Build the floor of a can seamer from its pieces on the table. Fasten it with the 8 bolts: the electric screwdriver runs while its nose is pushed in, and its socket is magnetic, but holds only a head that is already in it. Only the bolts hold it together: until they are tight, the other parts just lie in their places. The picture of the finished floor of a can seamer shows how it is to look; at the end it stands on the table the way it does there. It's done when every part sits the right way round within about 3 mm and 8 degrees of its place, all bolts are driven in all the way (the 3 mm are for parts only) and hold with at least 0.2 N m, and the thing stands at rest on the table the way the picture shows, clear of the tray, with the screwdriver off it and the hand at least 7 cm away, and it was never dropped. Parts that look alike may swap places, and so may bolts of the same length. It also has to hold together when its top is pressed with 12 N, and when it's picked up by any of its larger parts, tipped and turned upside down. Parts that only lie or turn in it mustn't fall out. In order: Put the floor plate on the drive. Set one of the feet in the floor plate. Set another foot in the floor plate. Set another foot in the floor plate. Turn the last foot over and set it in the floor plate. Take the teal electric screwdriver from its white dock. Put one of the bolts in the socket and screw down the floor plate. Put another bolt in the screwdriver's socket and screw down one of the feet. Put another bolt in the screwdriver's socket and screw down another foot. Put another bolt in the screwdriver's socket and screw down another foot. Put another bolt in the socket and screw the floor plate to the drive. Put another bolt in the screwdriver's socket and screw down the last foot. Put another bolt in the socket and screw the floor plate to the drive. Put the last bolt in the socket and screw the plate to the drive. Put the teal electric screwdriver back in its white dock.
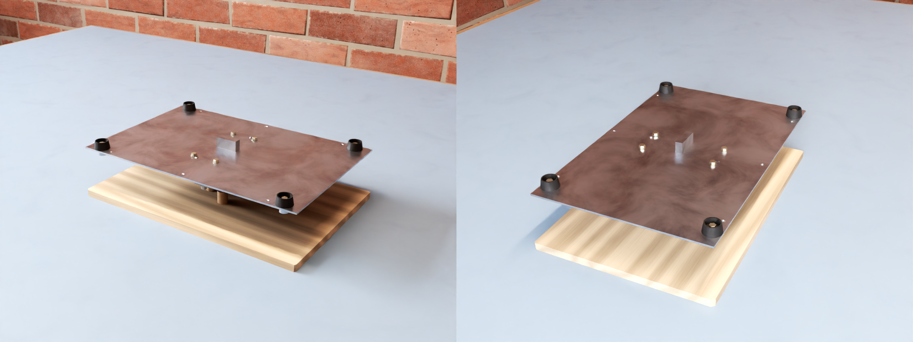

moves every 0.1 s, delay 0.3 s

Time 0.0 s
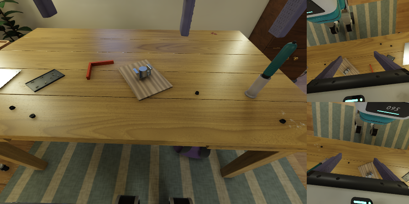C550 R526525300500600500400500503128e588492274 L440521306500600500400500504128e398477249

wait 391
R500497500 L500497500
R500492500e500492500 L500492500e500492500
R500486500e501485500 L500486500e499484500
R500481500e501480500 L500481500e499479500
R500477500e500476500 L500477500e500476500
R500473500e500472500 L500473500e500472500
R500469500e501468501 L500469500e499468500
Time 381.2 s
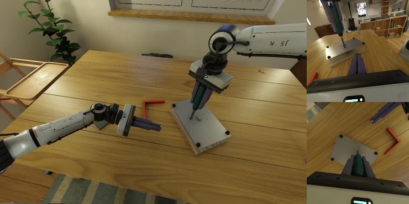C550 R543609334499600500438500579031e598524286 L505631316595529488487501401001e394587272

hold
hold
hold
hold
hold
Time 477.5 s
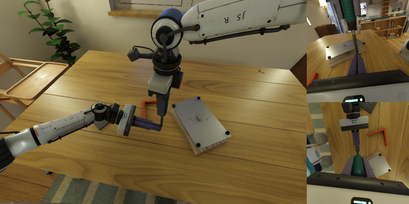C550 R506597317500600500538500593031e572508291 L506631317595529488487501401001e394586272

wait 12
R500499500500498501500
R500499500500487501500
R500499500500474500500
R500500500500467500500
R500500500500465500500
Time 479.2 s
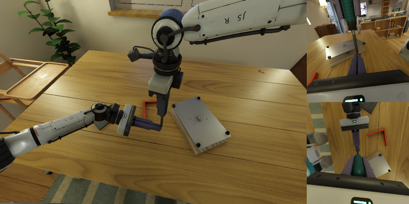C550 R506597317500600500534500594031e572509291 L505631317595529488487501401001e394586272

R500500500500466500500
R500500500500466500500e503505501
R500500500500466501500
R500500500500465500500
R500500500500465500500
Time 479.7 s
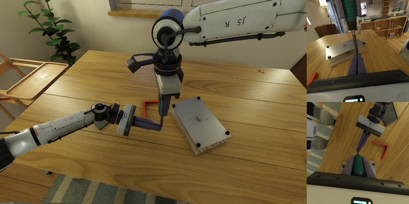C550 R505597317500600500473500596031e574513292 L505631317595529488487501401001e394586272

R500500500500466500500
R501500500500466500500e503504501
R501500500500467500500
R500500500500478500500
hold
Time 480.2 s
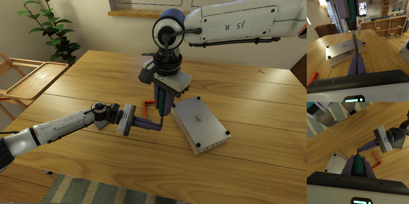C550 R505597317500600499424500565031e575516293 L505631317595529488487501401001e394586272

hold
hold
hold
hold
hold
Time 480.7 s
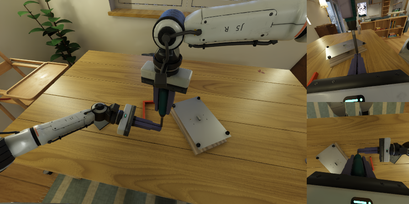C550 R505598317500600499407500537031e575517293 L505631317595529488487501401001e394586272

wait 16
R500500500501501500500
R500500500501505500500
R500501500500508500500
R500501501500509500500
R500501500500508500500
hold
L500499500500500500514
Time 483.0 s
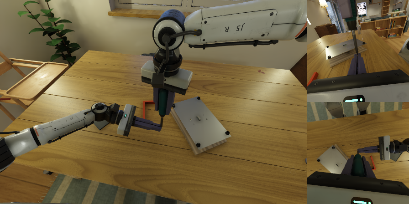C550 R505598317500600499411500545031e575517293 L505631317595529488487501401001e394586272

L500499500500500500507
L500499500500500499500
hold
hold
hold
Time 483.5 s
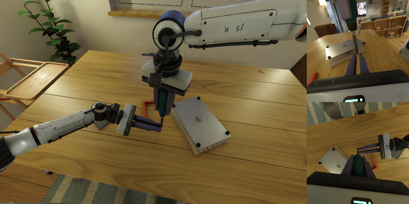C550 R505598317500600499413500550031e575517293 L506631317595529488487501401015e394586272

R500498500
R500496501
R500493501
R500489500
R498484499500501500500
R492479498500502500500
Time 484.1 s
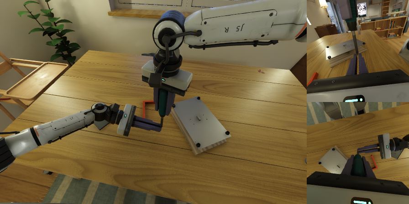C550 R505598317500600499413500549031e575517293 L505631317595529488487501401007e394586272

R484476496500504500500e486485497
R475473493501507500500
R469472491501508500500
R466473490500509500500
R469476492500508500500
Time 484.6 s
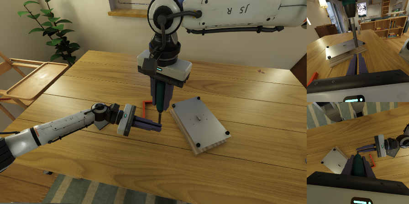C550 R501587316500600499416500554031e570510292 L505631317595529488487501401007e394586272

R477482494500506500500
R486488496500504501500
R494494498
hold
hold
